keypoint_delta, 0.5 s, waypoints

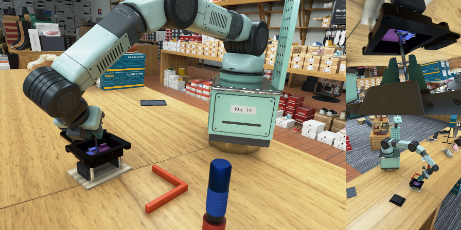R -201 258 592, 5 67 74, -100 0 7, 20. Camera 389, 1 32 95, 100 -4 0

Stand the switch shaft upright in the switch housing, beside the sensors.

R500492491500501499500501498
